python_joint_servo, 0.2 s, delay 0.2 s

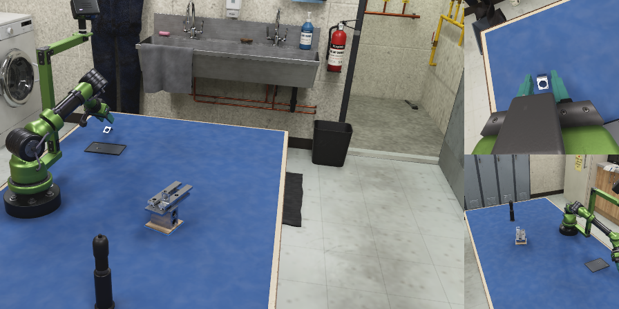R joints -60 60 53 87 -121 46 73, -2 642 64, 12 71 -69, 99 -17 0, 38. Camera 770 -1210 832, -10 90 -42, 99 14 6
arm.servo_j([-1.047, 1.055, 0.926, 1.518, -2.106, 0.800, 1.272])
arm.gripper.move(0.038)

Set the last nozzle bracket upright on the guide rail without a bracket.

arm.servo_j([-1.031, 1.097, 0.957, 1.523, -2.188, 0.825, 1.292])
